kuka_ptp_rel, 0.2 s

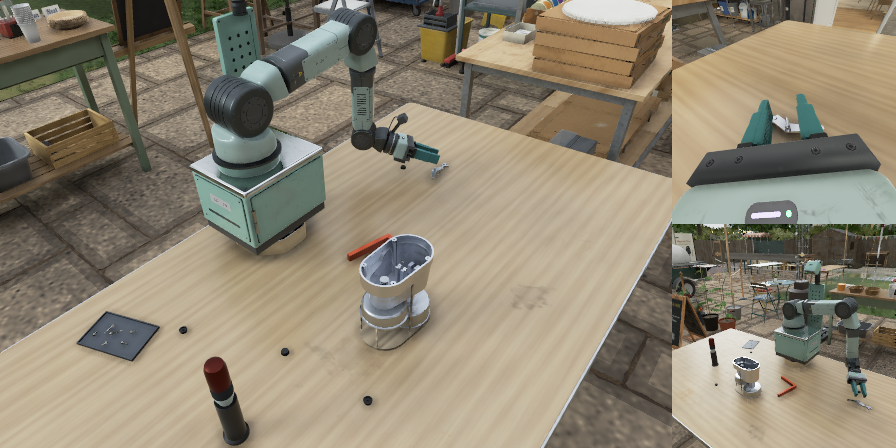R joints -85 73 4 103 -126 73 -15, 187 509 62, 79 53 -31, 59 -79 16, 36. Camera 862 -647 848, -54 57 -62, 75 66 -5

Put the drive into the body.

PTP_REL {A1 -0.07, A2 0.47, A3 -0.14, A4 -0.31, A5 -0.09, A6 0.17, A7 0.09}
